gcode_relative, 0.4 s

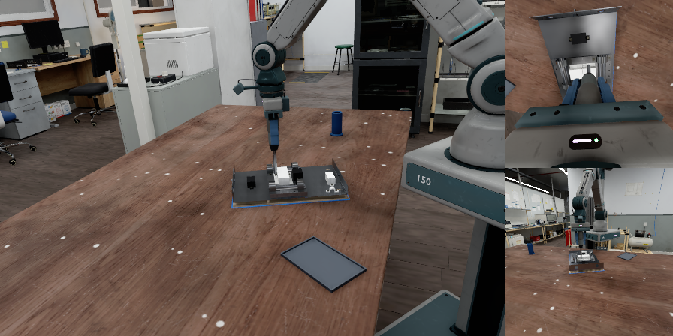R 310 -442 145, 0 0 -100, -51 -86 0, 34. Base. Camera 864 394 497, -45 -80 -40, -85 52 -7

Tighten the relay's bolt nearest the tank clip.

G91 G1 X-3.0 Y-7.5 Z0.4 A3.4 B-1.6 C-0.1 S0.1
